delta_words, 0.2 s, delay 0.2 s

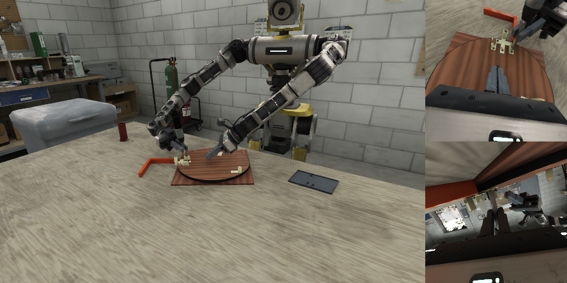R -137 412 963, 69 21 -70, 72 -11 68, 10. L -32 429 918, -78 62 4, 5 1 100, 2. Base. Camera 481, -1 37 93, 100 4 0

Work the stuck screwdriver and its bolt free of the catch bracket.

R left 3 up 5 near 2 tipnear 1 ccw 5 tipleft 1 close 5 L right 0 close 2 B500500500
